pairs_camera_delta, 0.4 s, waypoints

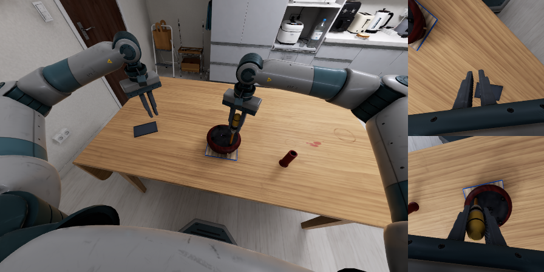R 136 -38 607, 0 62 79, -85 -41 33, 29. L -228 -102 608, 0 62 78, -79 48 -38, 13. Base. Camera 1439, 0 -63 -78

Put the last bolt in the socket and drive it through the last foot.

R: position x=+0 y=+1 z=+2 rotation rx=-0.4 ry=-0.4 rz=+0.6 grip=-10 | L: position x=+0 y=+0 z=+0 rotation rx=-0.3 ry=+0.2 rz=-0.3 | base forward=+0 left=+0 turn_left=+0.0
